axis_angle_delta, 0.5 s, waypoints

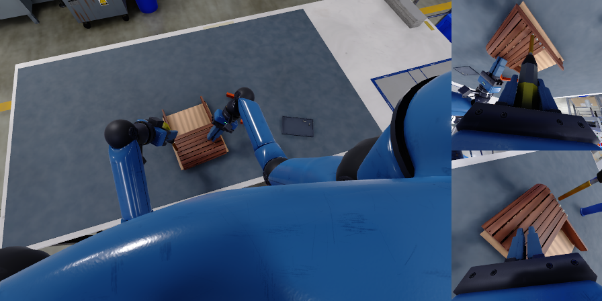R 467 -66 80, -18 65 -74, 40 74 55, 10. L 460 84 225, 37 -38 -85, 71 71 0, 38. Base. Camera 84 -16 880, 35 -10 -93, -28 -96 0

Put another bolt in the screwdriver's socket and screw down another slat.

right position: -0.1 0.1 -0.2; rotation: -0.82 -0.43 -0.37 0.1; gripper: 1.1
left position: 0.0 0.0 1.3; rotation: 0.47 0.24 -0.85 0.1; gripper: 2.8
base: 0.0 0.0 0.0
